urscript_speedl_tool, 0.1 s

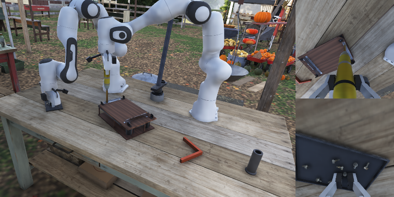R -556 632 1134, 0 100 0, 71 0 -71, 10. L -203 372 1099, 1 100 -1, -25 1 97, 34. Camera 648, 3 43 90, 100 -8 0

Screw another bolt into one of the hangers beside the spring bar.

speedl(in_tool([0.000, 0.000, 0.000, 0.00, 0.00, 0.00]), a=5) # right
rq_move(223) # right
speedl(in_tool([0.000, 0.000, 0.000, 0.00, 0.00, 0.00]), a=5) # left
rq_move(255) # left
